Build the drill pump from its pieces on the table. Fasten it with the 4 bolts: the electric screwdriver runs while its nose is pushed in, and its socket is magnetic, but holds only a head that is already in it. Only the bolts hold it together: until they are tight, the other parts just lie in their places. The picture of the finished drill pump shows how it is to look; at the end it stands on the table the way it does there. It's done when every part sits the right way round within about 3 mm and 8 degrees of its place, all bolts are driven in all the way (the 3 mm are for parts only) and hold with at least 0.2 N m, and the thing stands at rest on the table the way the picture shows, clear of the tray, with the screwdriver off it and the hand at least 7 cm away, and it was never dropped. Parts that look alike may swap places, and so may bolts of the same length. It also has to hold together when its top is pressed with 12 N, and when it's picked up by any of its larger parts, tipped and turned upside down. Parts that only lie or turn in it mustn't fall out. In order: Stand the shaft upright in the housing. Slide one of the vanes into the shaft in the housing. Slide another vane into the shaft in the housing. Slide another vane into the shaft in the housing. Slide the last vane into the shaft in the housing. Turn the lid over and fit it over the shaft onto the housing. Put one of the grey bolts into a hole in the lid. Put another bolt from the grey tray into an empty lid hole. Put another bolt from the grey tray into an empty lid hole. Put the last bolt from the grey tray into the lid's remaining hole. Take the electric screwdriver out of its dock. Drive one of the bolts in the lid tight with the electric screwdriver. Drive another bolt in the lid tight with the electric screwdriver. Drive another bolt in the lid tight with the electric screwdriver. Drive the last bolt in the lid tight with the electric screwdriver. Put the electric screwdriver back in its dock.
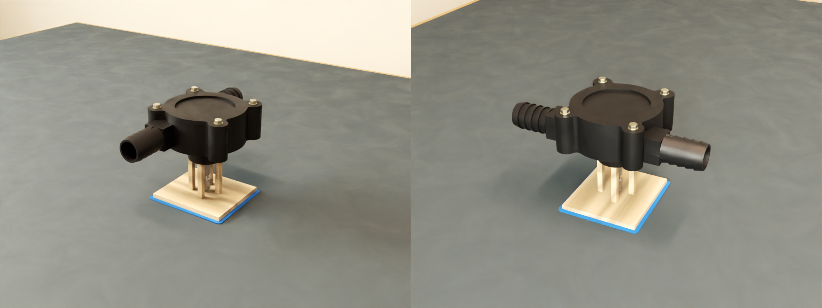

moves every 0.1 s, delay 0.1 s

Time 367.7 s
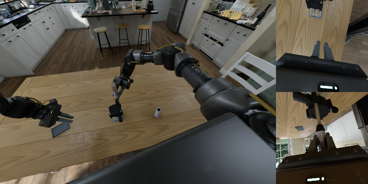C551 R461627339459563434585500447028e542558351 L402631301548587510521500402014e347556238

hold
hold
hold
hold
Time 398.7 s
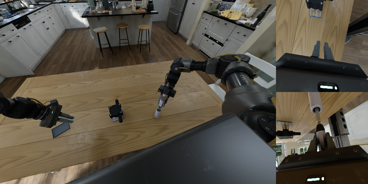C551 R538639329462563432587500451028e606564339 L402633301548587510521500402014e347557238

R500524500
R500518500
R500511499
R500505499
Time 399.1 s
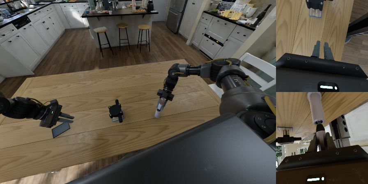C551 R538649329462563432587500451028e603570339 L402633301548587510521500402014e347557237

hold
hold
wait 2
R500500500
R500501500
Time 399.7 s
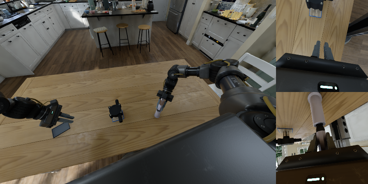C551 R538650329462563432587500451028e602570339 L402633301548587510521500402014e347557238

R501503500
R501504500
R500505500
R500505500
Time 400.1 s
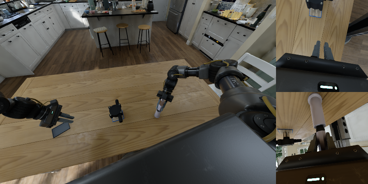C551 R538652329462563432587500451028e602571339 L402633301548587510521500402014e347557238

R500504500
R500502500
R500499500
hold
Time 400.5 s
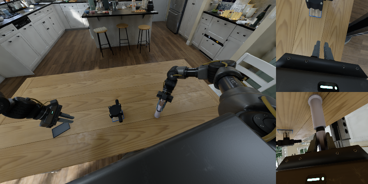C551 R538653330462563432587500451028e601572340 L402633301548587510521500402014e347557238

hold
hold
hold
hold
R500500500500500500532
